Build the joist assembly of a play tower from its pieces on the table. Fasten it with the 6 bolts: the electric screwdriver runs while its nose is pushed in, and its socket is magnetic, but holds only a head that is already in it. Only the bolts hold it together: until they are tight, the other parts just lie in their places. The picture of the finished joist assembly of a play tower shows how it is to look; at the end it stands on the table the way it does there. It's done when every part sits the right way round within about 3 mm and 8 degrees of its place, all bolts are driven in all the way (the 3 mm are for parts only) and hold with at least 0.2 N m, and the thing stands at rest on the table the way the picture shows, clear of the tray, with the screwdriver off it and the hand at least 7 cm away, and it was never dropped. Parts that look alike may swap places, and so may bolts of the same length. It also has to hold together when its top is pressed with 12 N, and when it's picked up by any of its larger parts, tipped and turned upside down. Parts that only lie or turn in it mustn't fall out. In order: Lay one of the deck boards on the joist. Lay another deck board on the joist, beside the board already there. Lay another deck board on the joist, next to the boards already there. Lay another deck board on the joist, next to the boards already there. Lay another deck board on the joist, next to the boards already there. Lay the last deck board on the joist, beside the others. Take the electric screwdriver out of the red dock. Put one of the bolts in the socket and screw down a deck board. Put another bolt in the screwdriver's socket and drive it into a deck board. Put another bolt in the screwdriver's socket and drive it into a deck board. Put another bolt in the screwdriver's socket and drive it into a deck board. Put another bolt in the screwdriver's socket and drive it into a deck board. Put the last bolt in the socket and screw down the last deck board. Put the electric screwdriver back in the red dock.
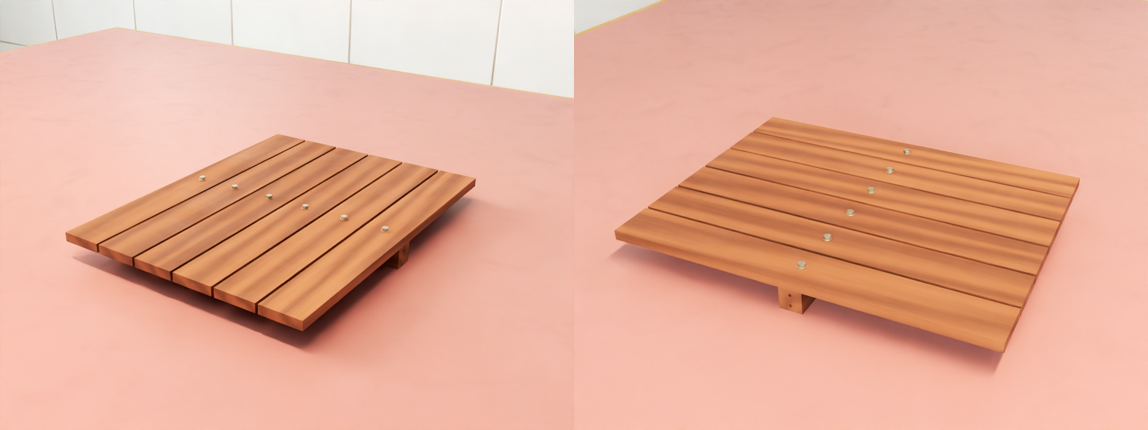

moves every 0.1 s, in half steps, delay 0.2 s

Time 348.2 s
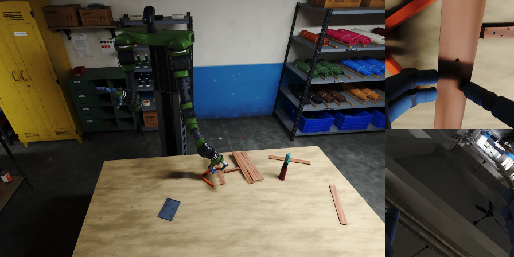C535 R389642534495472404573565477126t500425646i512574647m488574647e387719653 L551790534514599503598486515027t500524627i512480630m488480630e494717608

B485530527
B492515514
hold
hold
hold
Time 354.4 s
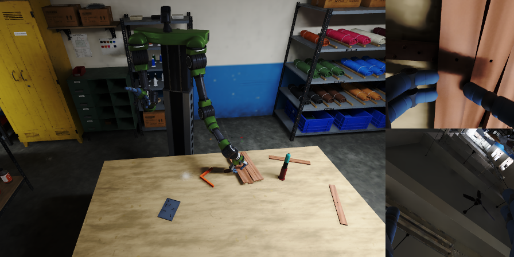C535 R424642532504472404574565484126t500425646i512574647m488574647e411719649 L583803546511599504596488526027t500523627i512480630m488480630e526714611

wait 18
L499498503
L498500505
L498502505
L498504505
hold
L499500503
hold
hold
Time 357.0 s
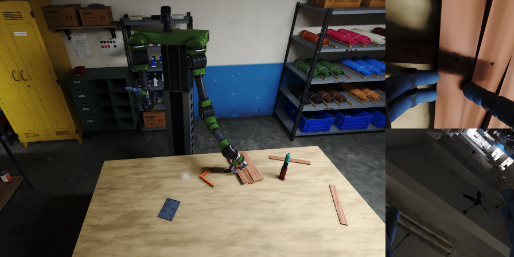C535 R424642532504472404574565484126t500425646i512574647m488574647e411719649 L583804547511599504596488526027t500523627i512480630m488480630e526714611

hold
hold
hold
hold
hold
hold
hold
hold
hold
hold
hold
hold
hold
Lm500511496
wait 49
Lm500511495
hold
hold
hold
hold
hold
hold
hold
hold
hold
hold
hold
hold
hold
hold
hold
hold
hold
hold
hold
hold
hold
R497500504501500497500 Lt500489494i500508496m500508497
R503510505507498492500 L496498502t500497498i500503499m500503499
R508522507514498482500 Lt500501500i500499500m500499500
R517538512524496471500 Lt500502500i500497500m500497500
R523550516532494460500 L497496504
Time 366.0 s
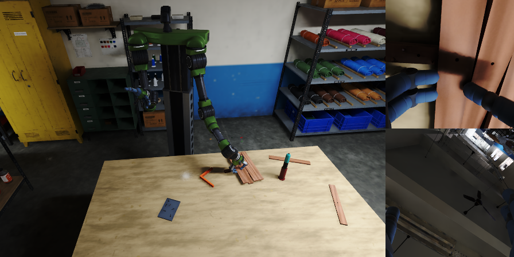C535 R424643532504475403577562487126t500425646i512574647m488574647e411719650 L583804547511599504596488526028t500524627i512480630m488480630e526714611

R528556518537492456500 L499490503
R528558518538492455500 L498480501t500500501i500497500m500497500
R527558518539494452500 L498464501
R525560519539494452500 L499444498498498501500t500501502
R526558517538492455500 L506422495494494501500
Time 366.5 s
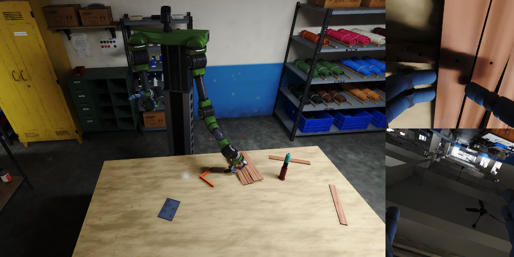C535 R429654534504496400592540502126t500425646i512574647m488574647e413719651 L583803547511599504596488526032t500525628i512476630m488476630e525714611

R525554515537492458500 L515412489486486502500t500502501i500499500m500499500
R526552512536492459500 L525428479473474504500i500499500
R526552512536494459500 L536452469462464505500i500498500m500499500
R528556511537494456500 L539472466456458505500m500499500
R526558512538494455500 L537480467456456505500t500501500m500499500
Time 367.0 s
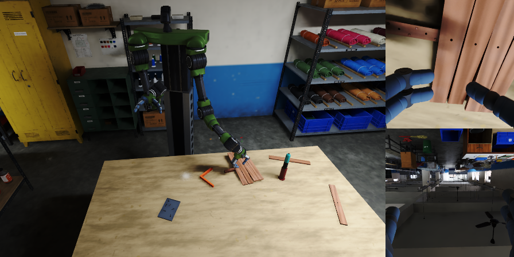C535 R436669537513523403599502514126t500425646i512574647m488574647e417717648 L587787543510599492592494539036t500527629i512474630m488474630e525716616

R524556513538492455500 L532482469457458507500m500499500
R523554516537492456500 L526484472459458506500t500502500i500499500m500498500
R522552514535492457500 L521484474460460508500m500499500
R521552512536494459500 L517486474460460508500i500499500m500499500
R523556511538492455500 L515486475460460510500i500499500m500499500
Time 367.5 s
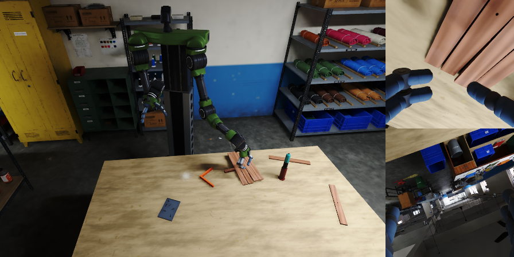C535 R441680540527539412594468514126t500425646i512574647m488574647e417716644 L593784536511594467576513563039t500529629i512473631m488473630e528716616

R526560512538492455500 L515488475462458509500t500501500i500499500
R527560514538492455500 L514486478465460510500i500499500m500499500
R525558515537492456500 L512486479466460512500t500501500i500499500m500499500
R521554512535494457500 L510486480464458513500i500499500m500499500
R520554510535492457500 L510486480465456515500t500501500i500499500m500498500
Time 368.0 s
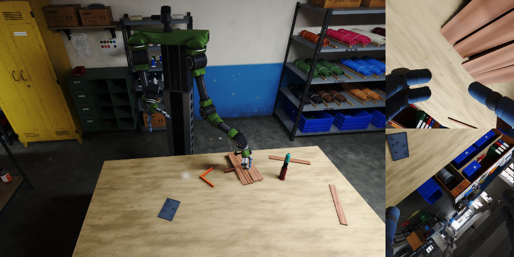C535 R448693542546550426577437506126t500425646i512574647m488574647e415716642 L597782529519582446553538576041t500530629i512471631m488472631e529716617

R521558512537492456500 L509488482467458514500i500499500m500499500
R522562514538492455500 L508488485468458516500t500501500i500499500m500499500
R522562514538492455500 L507490486468458517500i500499500
R521560512535492457500 L505490487468456517500
R521558512535494457500 L504490489471456518500
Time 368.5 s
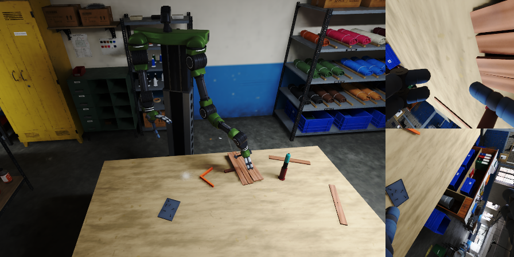C535 R453706544566549443553416488126t500425646i512574647m488574647e410716642 L599779525530570435523561576044t500531629i512470631m488470631e529716617

R521558512535494457500 L502490490471456518500t500501500i500499500m500499500
R524560513537492456500 L499492494474458519500
R525562515536492454500 L497494495474458519500
R525560515536492454500 L496496495473458522500
R524558513535494457500 L495496498474456524500
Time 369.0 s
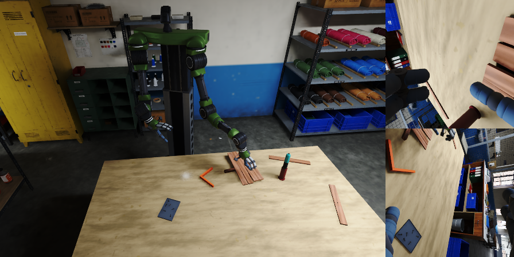C535 R459719547583537459524409467126t500425646i512574647m488574647e406717643 L601777522543561433489577563045t500532629i512469631m488469631e529716618

R523558511533494458500 L493498499476456525500
R523556511532494460500 L492500502480460523500
R518544509527494467500 L492500502484470517500
R511530508518496478500 L495500503488478512500
R504514505510498489500
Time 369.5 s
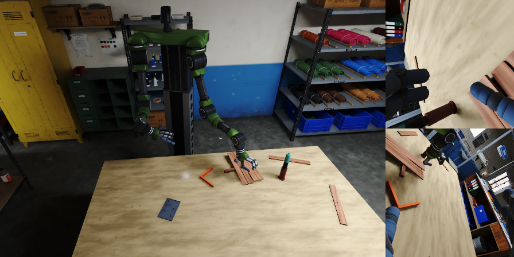C535 R465732549594518470498417445126t500425646i512574647m488574647e404717642 L600777521554558439459582541046t500532629i512469631m488469631e528716618

hold
R499500503
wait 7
L496498502498498501500
L493500503495492507500
L488502503491482513500
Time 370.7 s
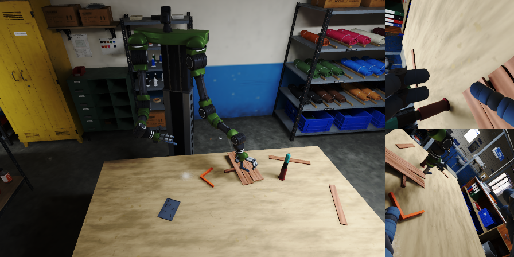C535 R466735550595513472493421439126t500425646i512574647m488574647e404716641 L599778521556558440453581534046t500532629i512469631m488469631e528717619

L482504504485470520500
L476506505483458526500
L470508508482452531500
L467510509480450536500
L460512510481450540500
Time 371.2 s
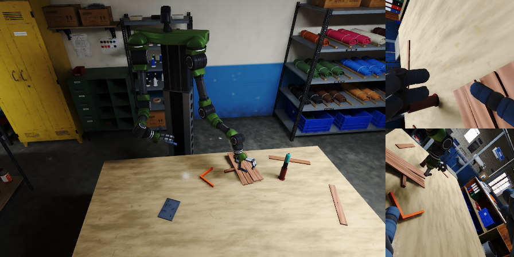C535 R466735550595513472493421439126t500425646i512574647m488574647e404716641 L597779521559560445440578520046t500532629i512469631m488469631e527717619

L457514512482450542500
L451516514485450543500
L446518517488450544500
L440520518490450545500
L435520518490452545500
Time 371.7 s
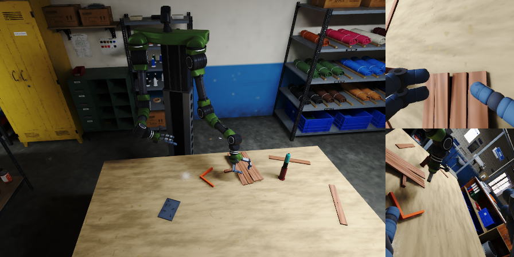C535 R466735550595513472493421439126t500425646i512574647m488574647e404716641 L589782524558571460420557484046t500532629i512469631m488469631e524718621

L432522519493452545500
L429520518495454549500
L425520516497456550500
L420520514498456552500
L411520514503458552500
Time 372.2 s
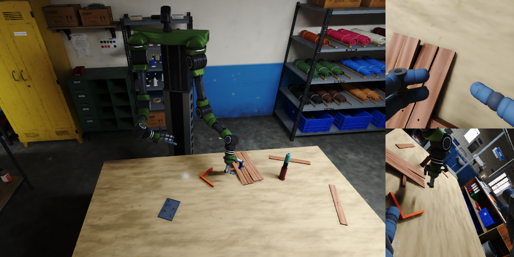C535 R466735550595513472493421439126t500425646i512574647m488574647e404716641 L575787528544586475418527450046t500532629i512469631m488469631e522719624

L405520514505460553500
L400522519507464552500
L402522522510468548500
L416518520508476540500
L438512514508482530500
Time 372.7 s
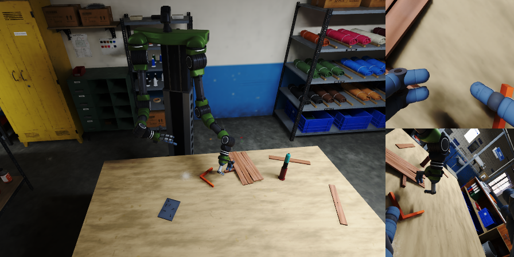C535 R466735550595513472493421439126t500425646i512574647m488574647e404716641 L555792531514598486432499426046t500532629i512469631m488469631e519720626

L464506508504490518500
hold
hold
hold
hold
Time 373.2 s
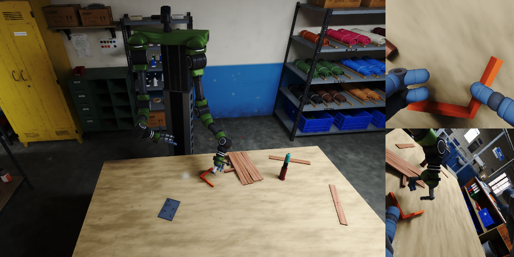C535 R466735550595513472493421439126t500425646i512574647m488574647e404716641 L542795533494600492444490418046t500532629i512469631m488469631e518721628

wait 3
B499505502
B496515508
B492528514
B488540520
B486549525
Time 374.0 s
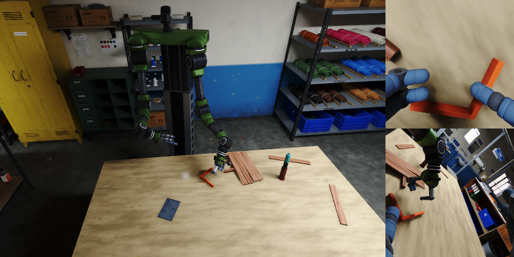C535 R469735550596512473493421439126t500425646i512574647m488574647e407716640 L545795534495600492444490418046t500532629i512469631m488469631e521721628

B484555528
B484557529
B484555528
B485550526
B487543523
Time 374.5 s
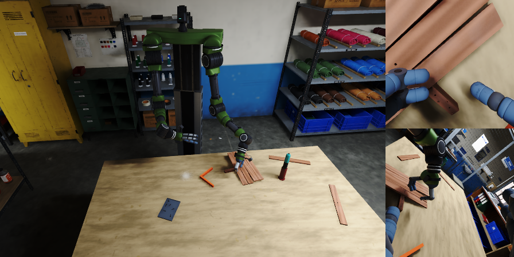C535 R509735552597513482499421439126t500425646i512574647m488574647e438716637 L586796543495599491452490413046t500532629i512469631m488469631e552721635

B491533518
B494520511
B497509505
B499509504
B499518509
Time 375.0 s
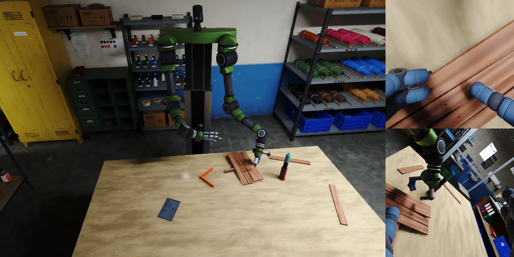C535 R540735557599513489504421439126t500425646i512574647m488574647e462716636 L617796554495599491459490410046t500532629i512469631m488469631e576721643

B497531515
B496542521
B495551524
B494556527
B493557528
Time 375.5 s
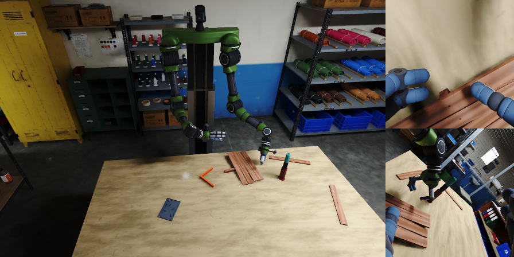C535 R554735558599512493506421439126t500425646i512574647m488574647e476716634 L633795558497600491462490408046t500532629i512469631m488469631e590721645

B493554527
B494549525
B495541521
B497531516
B498519510
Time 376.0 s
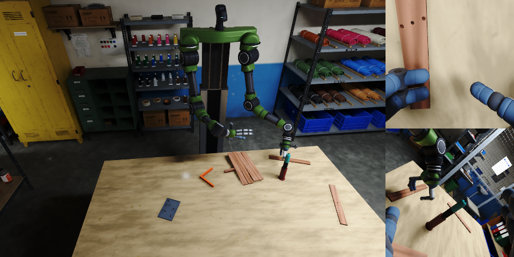C535 R601735565599513504513421440126t500425646i512574647m488574647e515716632 L678795574497599490472490404046t500532629i512469631m488469631e627721657

hold
hold
hold
hold
hold
